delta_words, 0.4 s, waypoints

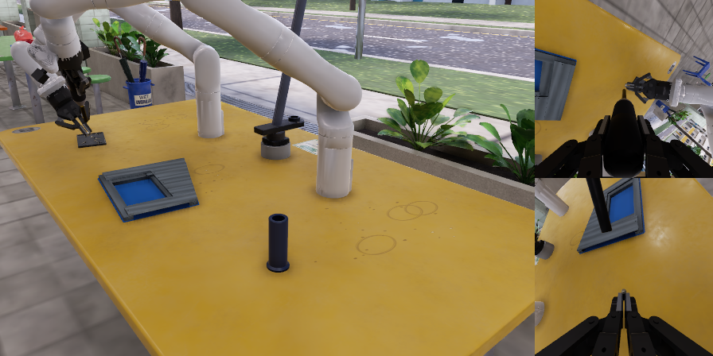R -593 433 1432, 62 72 -32, -77 46 -45, 2. L -520 247 1238, -19 74 64, -74 -54 40, 37. Camera 536, 0 39 92, 100 0 0

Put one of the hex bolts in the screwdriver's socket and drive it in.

R right 5 up 3 near 15 tipnear 9 ccw 8 close 2 L up 1 tipaway 0 close 37
